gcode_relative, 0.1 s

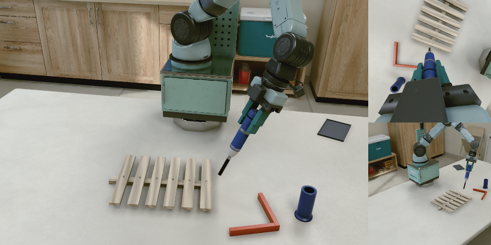R 420 188 226, 6 -39 -92, -80 -57 19, 32. Camera 1276 149 682, -87 -14 -47, -16 99 1

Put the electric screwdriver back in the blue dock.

G91 G1 X5.0 Y10.6 Z11.0 A2.1 B0.3 C1.3 S0.0
